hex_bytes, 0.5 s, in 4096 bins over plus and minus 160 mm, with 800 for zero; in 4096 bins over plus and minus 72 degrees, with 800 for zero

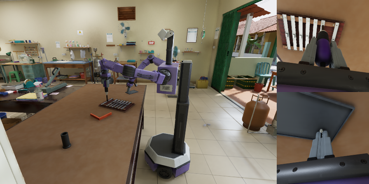R -137 562 1665, -30 95 13, -40 0 -92, 2. L -306 354 1216, 0 100 1, -88 -1 48, 30. Base. Camera 581, 0 33 95, 100 0 0

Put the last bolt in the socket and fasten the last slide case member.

7D27F275180780E823FFF6C47FD7E77FD7D57F1FFF800800800
